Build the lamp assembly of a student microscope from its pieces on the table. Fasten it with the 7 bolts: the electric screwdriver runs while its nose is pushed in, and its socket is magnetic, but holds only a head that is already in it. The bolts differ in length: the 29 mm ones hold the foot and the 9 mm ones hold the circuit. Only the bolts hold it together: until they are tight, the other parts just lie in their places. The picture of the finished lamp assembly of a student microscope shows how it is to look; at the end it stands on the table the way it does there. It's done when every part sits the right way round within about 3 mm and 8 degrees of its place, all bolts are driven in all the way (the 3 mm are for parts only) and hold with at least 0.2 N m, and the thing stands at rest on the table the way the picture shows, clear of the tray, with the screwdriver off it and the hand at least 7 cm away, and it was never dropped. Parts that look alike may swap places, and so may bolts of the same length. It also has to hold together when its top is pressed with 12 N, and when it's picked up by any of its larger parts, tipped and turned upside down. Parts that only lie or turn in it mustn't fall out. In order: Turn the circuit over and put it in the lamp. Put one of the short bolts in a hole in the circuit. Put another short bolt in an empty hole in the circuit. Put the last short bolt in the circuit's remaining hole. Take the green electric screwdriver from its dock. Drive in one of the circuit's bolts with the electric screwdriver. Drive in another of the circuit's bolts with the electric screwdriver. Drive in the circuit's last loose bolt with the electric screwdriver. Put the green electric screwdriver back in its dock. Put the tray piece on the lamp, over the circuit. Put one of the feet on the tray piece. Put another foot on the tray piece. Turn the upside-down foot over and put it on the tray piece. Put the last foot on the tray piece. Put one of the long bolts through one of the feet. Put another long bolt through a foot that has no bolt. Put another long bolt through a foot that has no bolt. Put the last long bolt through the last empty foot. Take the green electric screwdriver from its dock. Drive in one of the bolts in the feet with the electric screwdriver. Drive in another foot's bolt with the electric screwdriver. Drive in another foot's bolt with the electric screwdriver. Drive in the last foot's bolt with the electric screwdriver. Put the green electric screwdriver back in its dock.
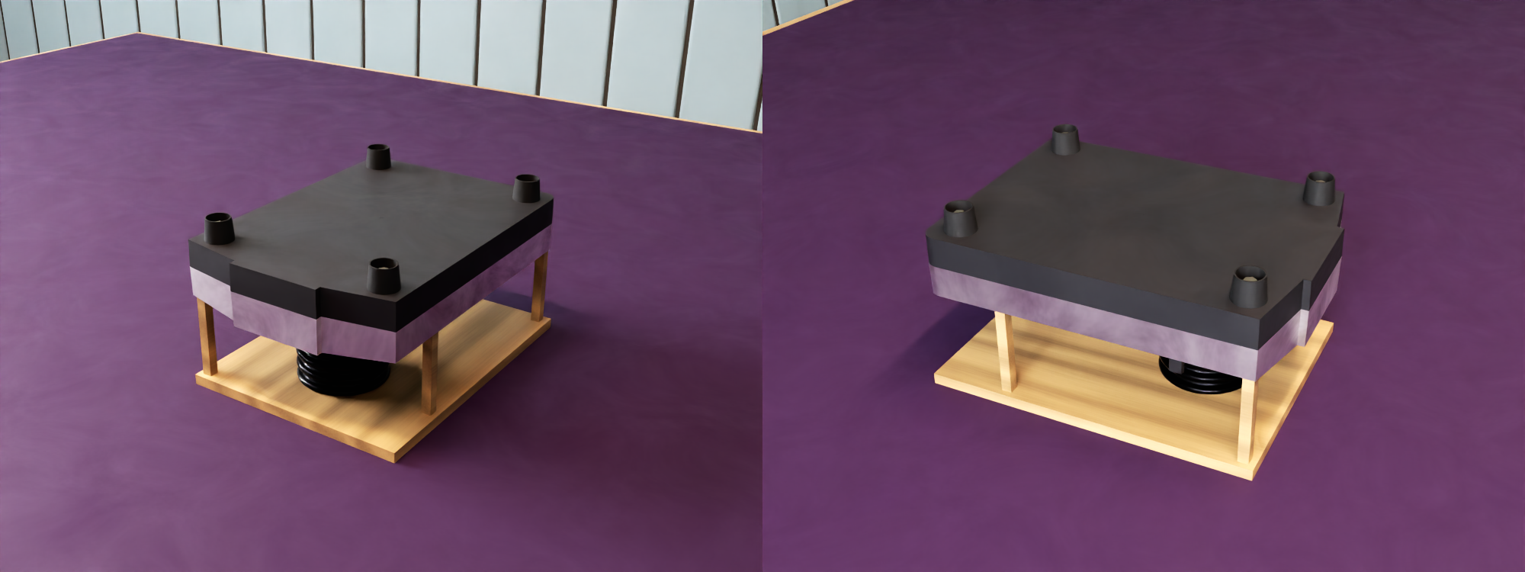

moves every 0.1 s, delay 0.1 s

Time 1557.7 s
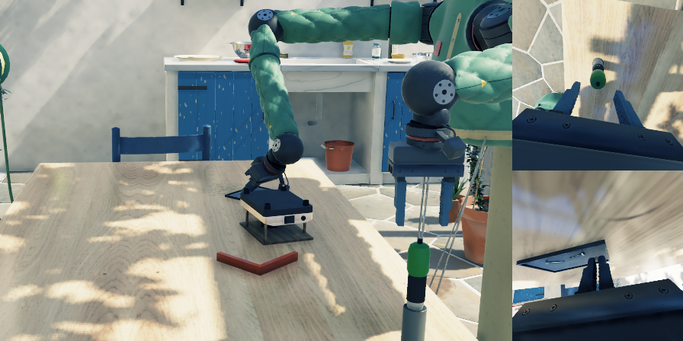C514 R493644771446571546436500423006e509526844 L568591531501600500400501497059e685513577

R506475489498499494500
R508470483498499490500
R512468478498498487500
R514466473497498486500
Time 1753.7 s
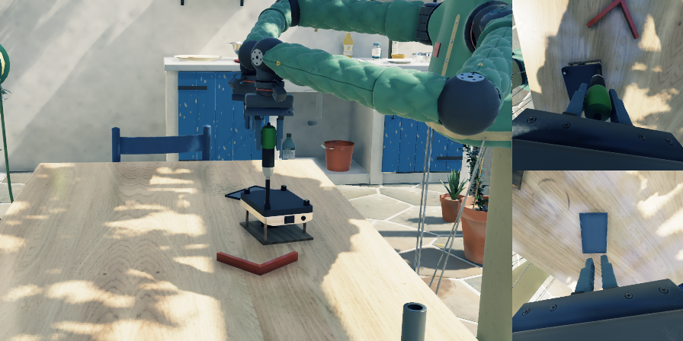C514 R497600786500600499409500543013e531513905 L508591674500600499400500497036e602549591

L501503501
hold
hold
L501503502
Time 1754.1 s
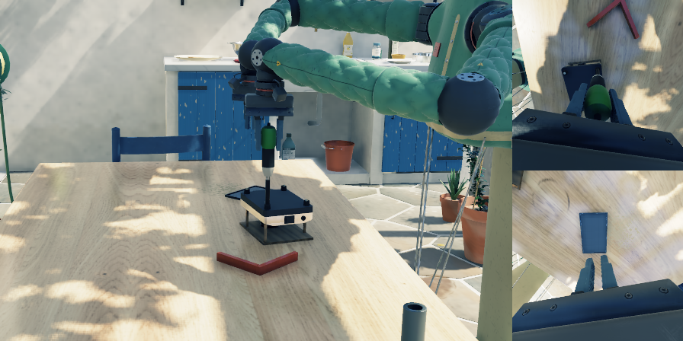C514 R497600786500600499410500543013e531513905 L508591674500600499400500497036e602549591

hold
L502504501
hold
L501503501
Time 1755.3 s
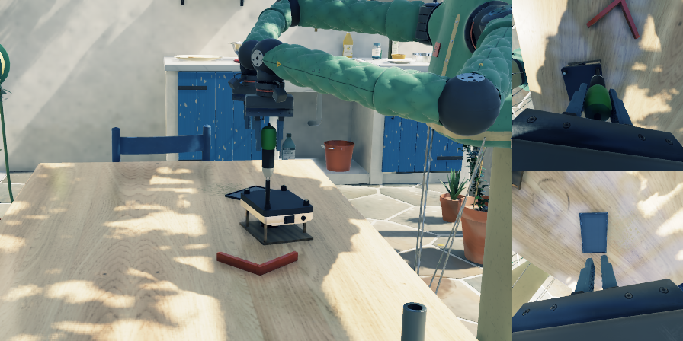C514 R497600786500600499409500543013e531513905 L508592674500600499400500497036e602549591

hold
L501504502
hold
hold
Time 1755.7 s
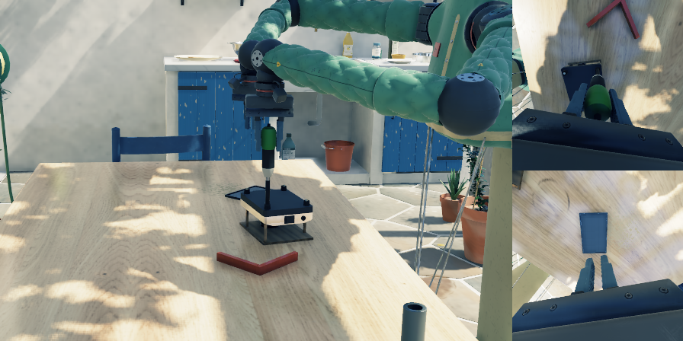C514 R497600786500600499409500543013e531513905 L508592674500600499400500497036e602549591

hold
hold
hold
L501504501
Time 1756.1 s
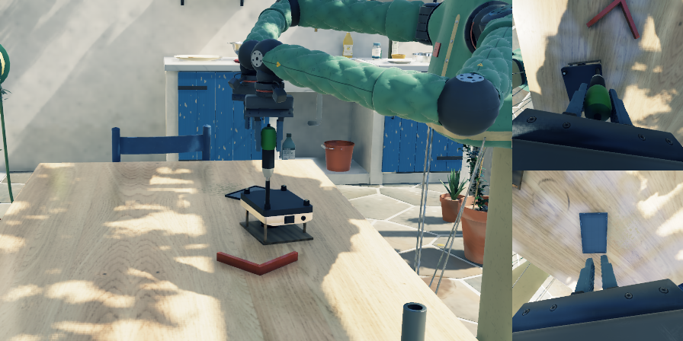C514 R497600786500600499409500543013e531513905 L508592674500600499400500497036e602549591

hold
hold
hold
hold
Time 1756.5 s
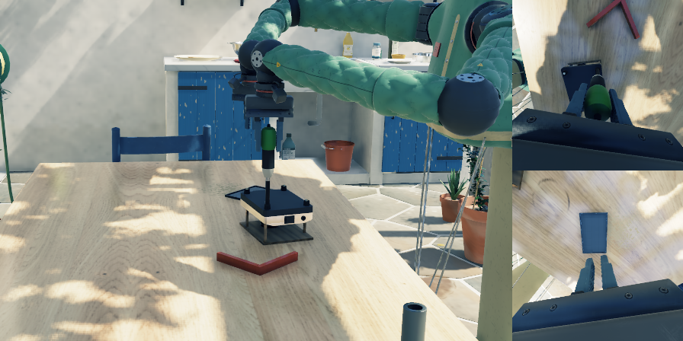C514 R497600786500600499409500543013e531513905 L508592674500600499400500497036e602550591

hold
hold
L502504501
hold
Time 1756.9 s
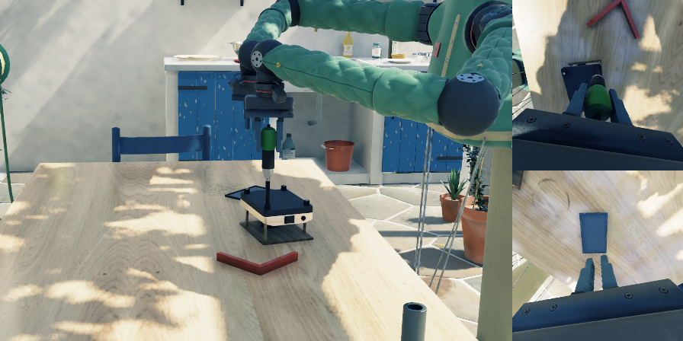C514 R497600786500600499409500543013e531513905 L508592674500600499400500497036e602550591

hold
hold
hold
hold
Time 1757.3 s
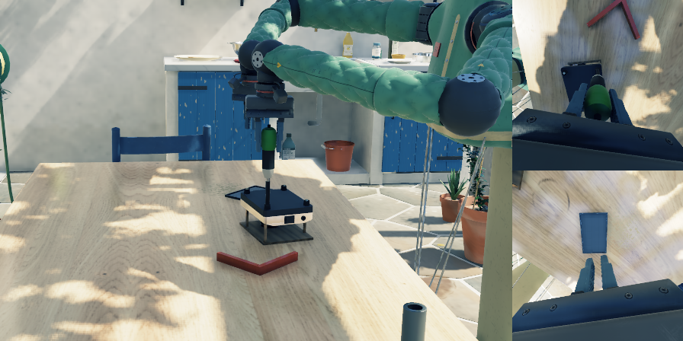C514 R497600786500600499409500543013e531513905 L508592674500600499400500495036e602550591

hold
L501504502
hold
hold
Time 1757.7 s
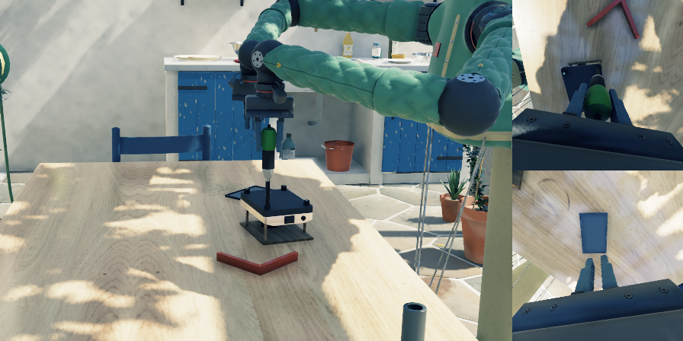C514 R497600786500600499409500543013e531513905 L508592674500600499400500497036e602550591

hold
hold
hold
hold
hold
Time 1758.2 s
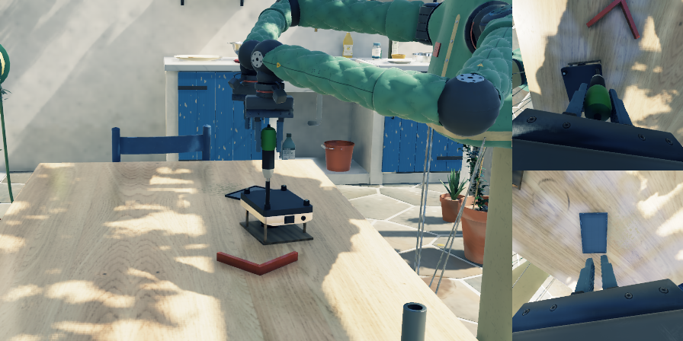C514 R497600786500600499409500543013e531513905 L508592674500600499400500497036e602550591

hold
Le499583527
hold
hold
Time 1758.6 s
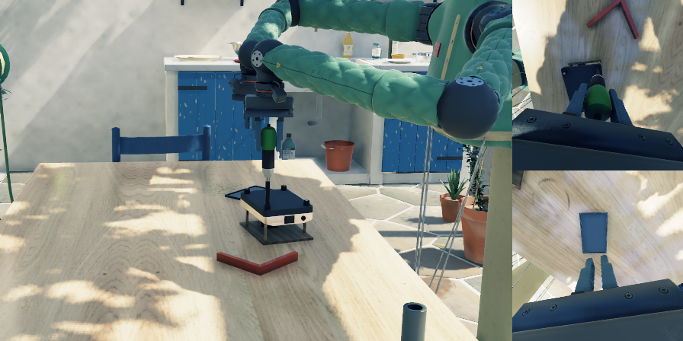C514 R497600786500600499410500543013e531513905 L508592675500600498400500497036e601555593

hold
L502503500
L501502501e498497500
L501500501e497492498
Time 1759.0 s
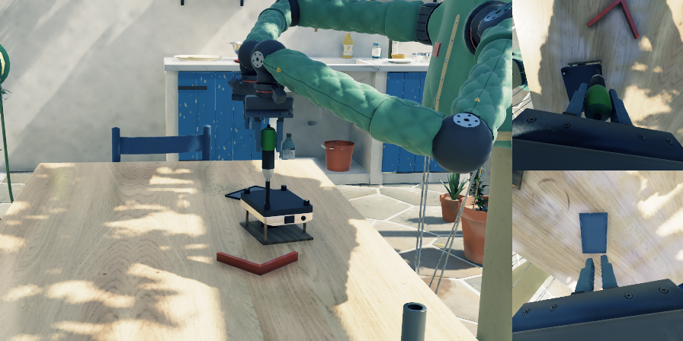C514 R497600786500600499409500543013e531513905 L508592674500600499400500497036e602569597

L501498501e496491498
L501497502e495492499
L501495502e495490499
L501494501e496491499
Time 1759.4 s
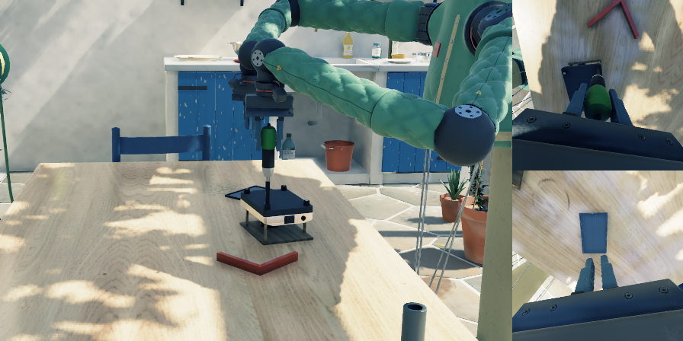C514 R497600786500600500409500543013e531513905 L508591674500600499400500497036e602564595

L502494501e496491499
L502494501
hold
hold
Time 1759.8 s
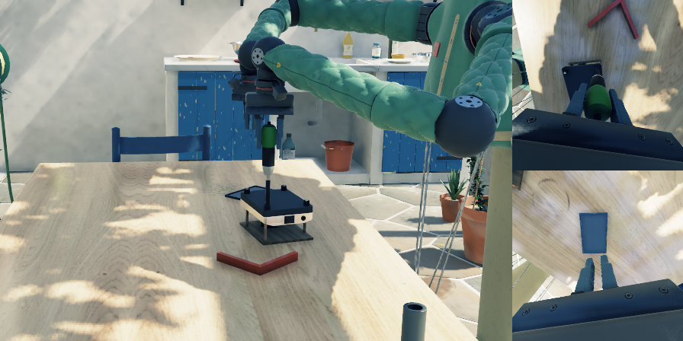C514 R497600786500600500410500543013e531513905 L508590674500600499400500497036e602560594

hold
hold
hold
hold
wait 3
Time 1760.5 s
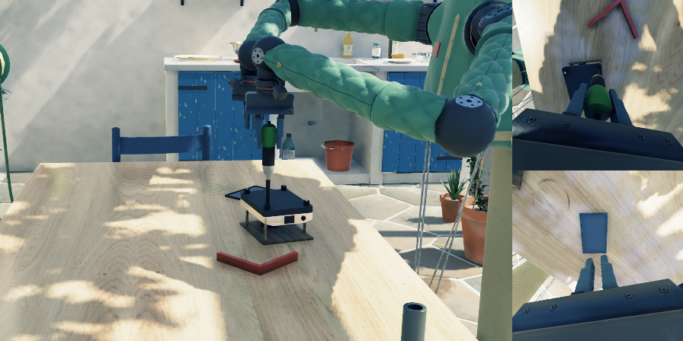C514 R497600786500600500409500543013e531513905 L508590674500600499400500497036e602560594

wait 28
L501496501
L500494502
L500490502
L501486502
L503483506e491492502
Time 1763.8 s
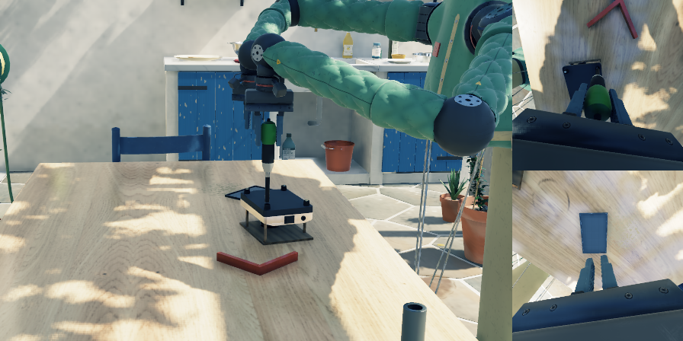C514 R497600786500600500409500543013e531513905 L508588674500600499400500497036e602560594

L504482512e488485501
L505481520e484486503
L508485528e481492507
L509490533e479490508
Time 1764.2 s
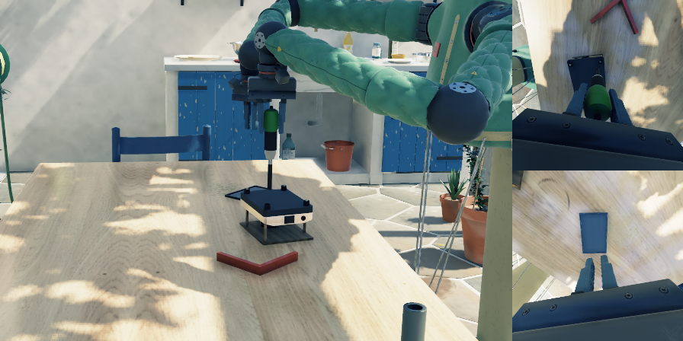C514 R497600786500600500410500543013e531513905 L510581680500600499400500497036e598554594

L509494536e477491510
L509497537
L509499538
L510503538
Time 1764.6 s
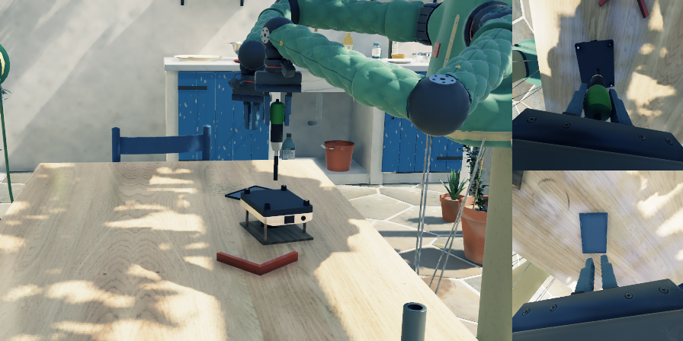C514 R497600786500600499409500543013e531513905 L514580696500600499400500497036e590551598

L510506538e476501516
L509508535e478493513
L508508531
L506508525
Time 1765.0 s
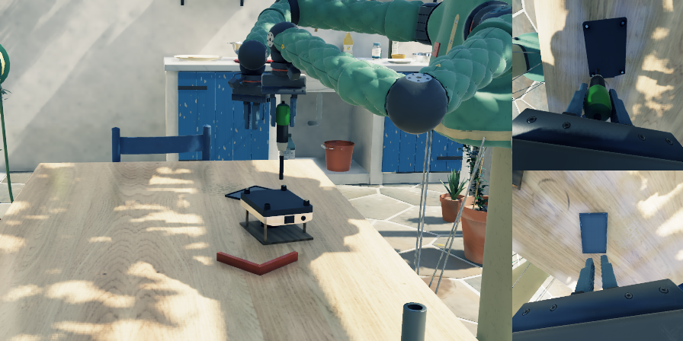C514 R497600786500600499409500543013e531513905 L518584712500600499400500497036e581551604

L504506516
L503502509
hold
L502498501
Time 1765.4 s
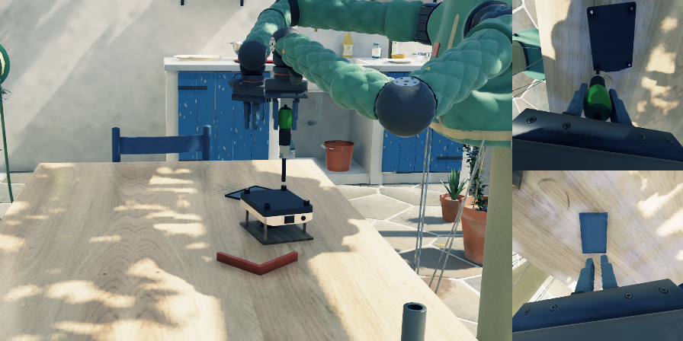C514 R497600787500600499409500543013e531513905 L519587718500600499400500497036e577553608

hold
L501498500
hold
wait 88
L501500500
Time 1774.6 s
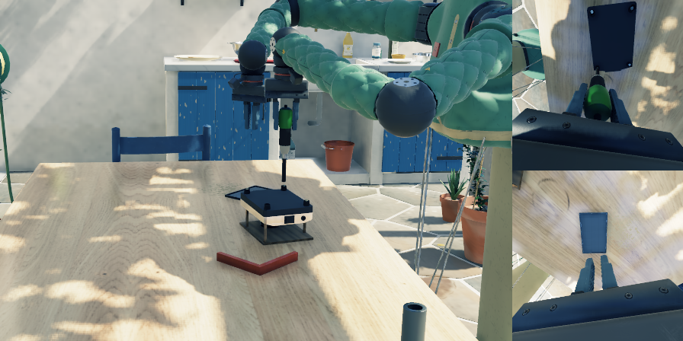C514 R497600787500600499409500543013e531513905 L519587718500600499400500497036e577553608

L502503499499500500500
L502503499
L501503500
L501503501
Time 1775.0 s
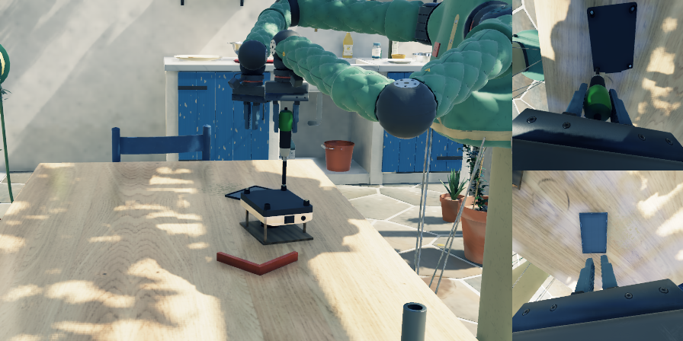C514 R497600787500600499409500543013e531513905 L519589717500600499400500497036e577554608

L501504501
hold
L501503500
hold
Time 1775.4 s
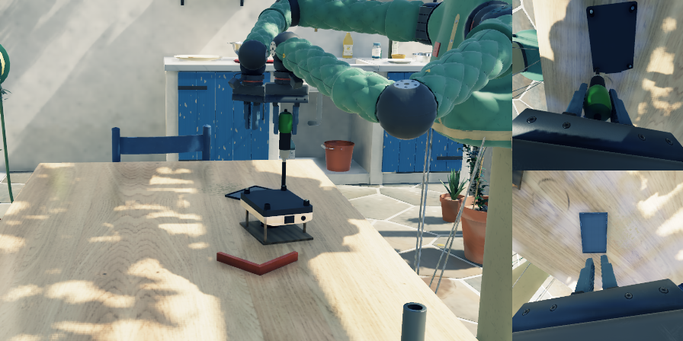C514 R497600787500600499409500543013e531513905 L519590718499600498400499497036e577555608

L502503500
hold
hold
L501503499
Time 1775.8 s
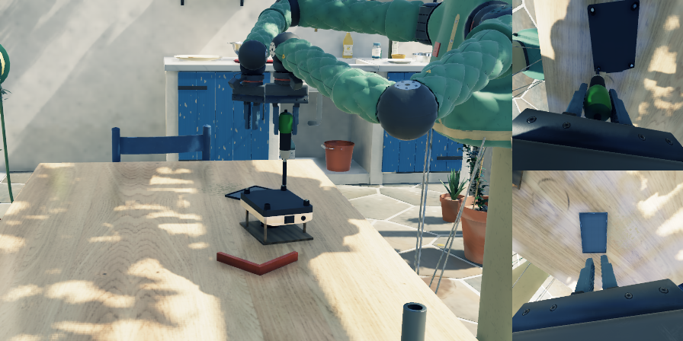C514 R497600787500600499409500543013e531513905 L520590718500600499400500497036e578555608

hold
L501502500
L501503500
hold
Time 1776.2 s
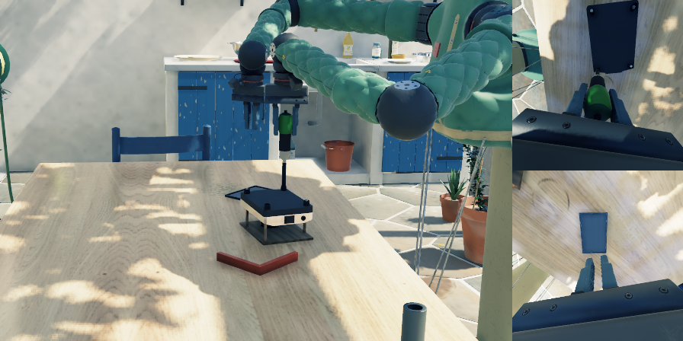C514 R497600787500600499409500543013e531513905 L519591718500600499400500497036e577555608

hold
L501503500
hold
L502503500
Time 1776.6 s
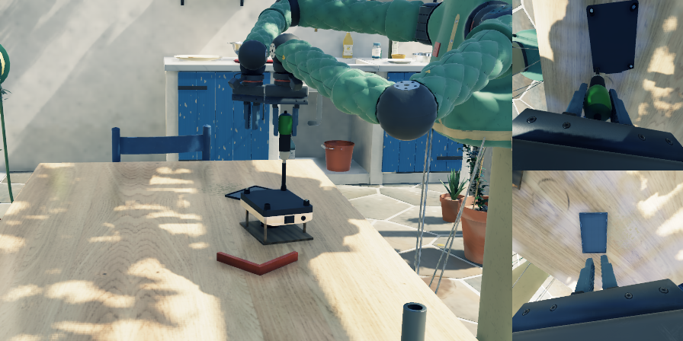C514 R497600787500600499410500543013e531513905 L519591718500600499400500497036e577555609

L502503500
hold
L501504500
hold
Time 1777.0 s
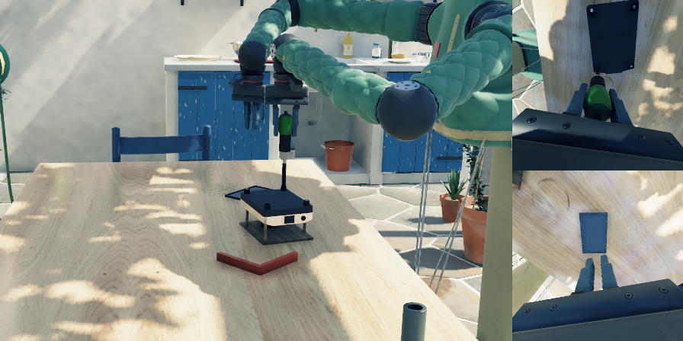C514 R497600787500600499409500543013e531513905 L519591718500600499400500497036e578555608

hold
hold
hold
hold
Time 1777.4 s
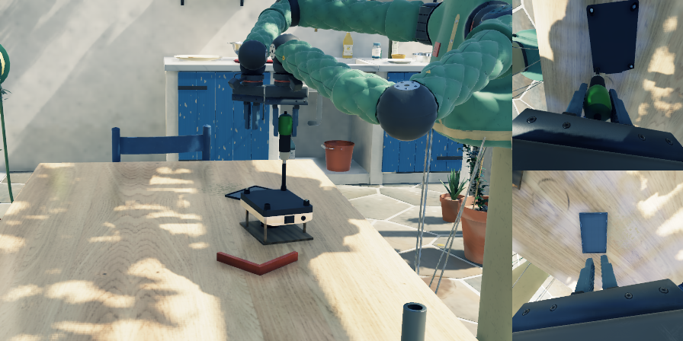C514 R497600787500600499409500543013e531513905 L519591718500600499400500497036e577555608

hold
hold
hold
hold
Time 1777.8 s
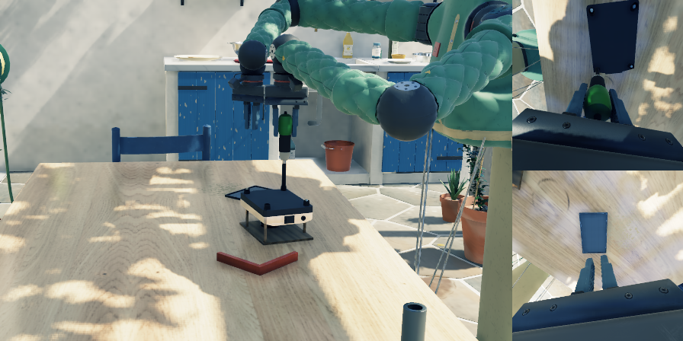C514 R497600787500600499409500543013e531513905 L519591718500600499400500497036e577556608

hold
L502503500
L502504500
hold
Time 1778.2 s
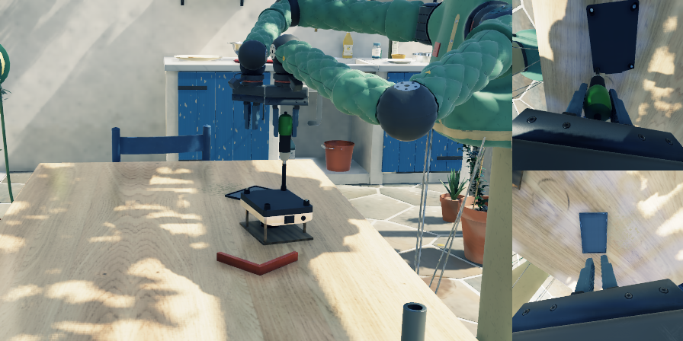C514 R497600787500600499409500543013e531513905 L519591718500600499400500497036e578556608

hold
hold
hold
hold
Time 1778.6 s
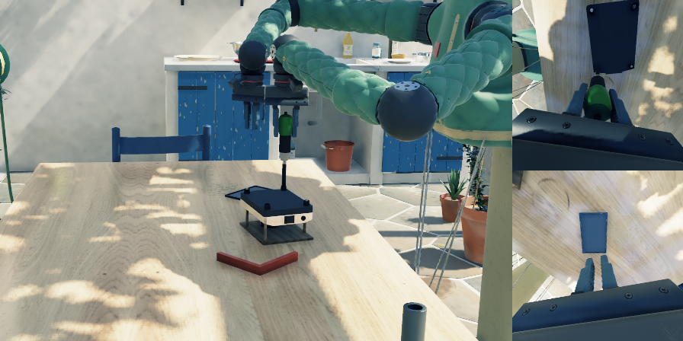C514 R497600787500600499410500543013e531513905 L519592718500600499400500497036e578556608

hold
L501504500
hold
hold
